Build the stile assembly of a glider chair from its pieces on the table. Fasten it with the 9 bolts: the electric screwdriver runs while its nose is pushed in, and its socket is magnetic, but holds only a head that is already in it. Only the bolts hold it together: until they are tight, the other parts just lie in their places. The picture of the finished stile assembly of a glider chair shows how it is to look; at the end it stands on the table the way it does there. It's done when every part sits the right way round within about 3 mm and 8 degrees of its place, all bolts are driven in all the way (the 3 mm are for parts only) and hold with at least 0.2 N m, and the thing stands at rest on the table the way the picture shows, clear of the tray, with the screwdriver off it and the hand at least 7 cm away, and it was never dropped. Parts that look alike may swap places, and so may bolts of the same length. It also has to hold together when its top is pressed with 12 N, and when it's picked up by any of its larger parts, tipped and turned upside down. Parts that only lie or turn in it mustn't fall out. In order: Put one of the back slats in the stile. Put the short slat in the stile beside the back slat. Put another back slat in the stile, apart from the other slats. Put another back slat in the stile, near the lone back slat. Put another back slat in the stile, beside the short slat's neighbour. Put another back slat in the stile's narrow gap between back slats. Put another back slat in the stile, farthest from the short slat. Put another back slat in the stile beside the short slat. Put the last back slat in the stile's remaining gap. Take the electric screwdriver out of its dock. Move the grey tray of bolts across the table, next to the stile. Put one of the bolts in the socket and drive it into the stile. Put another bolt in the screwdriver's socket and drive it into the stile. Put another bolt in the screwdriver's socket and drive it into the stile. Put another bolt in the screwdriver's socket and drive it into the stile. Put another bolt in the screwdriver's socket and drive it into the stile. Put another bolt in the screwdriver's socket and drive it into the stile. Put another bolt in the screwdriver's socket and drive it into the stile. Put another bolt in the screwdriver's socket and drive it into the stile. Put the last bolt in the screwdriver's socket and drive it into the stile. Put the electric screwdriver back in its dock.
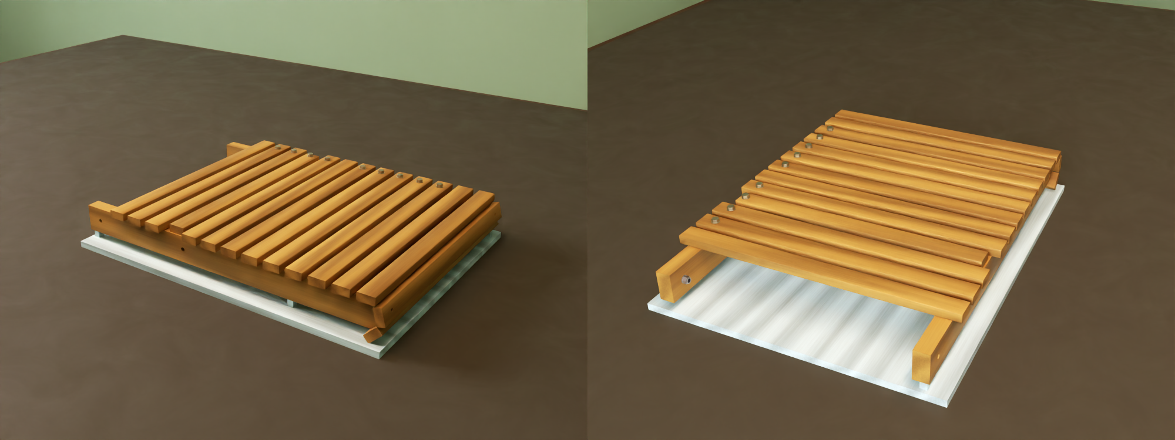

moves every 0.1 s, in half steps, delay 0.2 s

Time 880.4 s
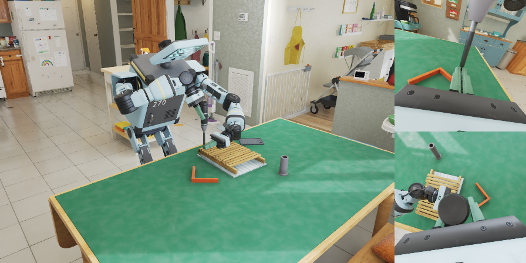C522 R509630615546586478456500410036e412608610 L507671616420516442441500581001e552643722

R498498500
hold
hold
hold
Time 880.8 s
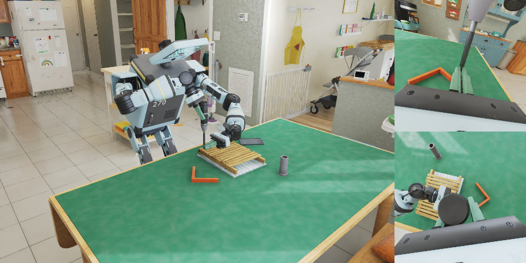C522 R509630614547586478456501410036e412608610 L507672615420516442441500581001e552643722

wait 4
Re504508500
hold
hold
L500498500
